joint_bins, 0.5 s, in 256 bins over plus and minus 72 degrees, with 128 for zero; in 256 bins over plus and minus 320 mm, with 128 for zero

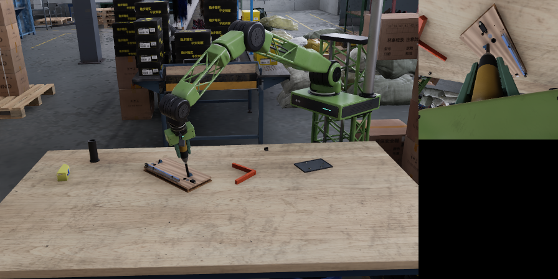R joints -10 63 61 -10 72 115, 1031 131 145, -24 -22 -95, 96 -20 -20, 34. Torso joints 698. Base. Camera 1822 1550 845, -51 -78 -37, -83 55 -3

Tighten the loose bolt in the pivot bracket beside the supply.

127 134 115 125 143 128 59 128 128 128 128
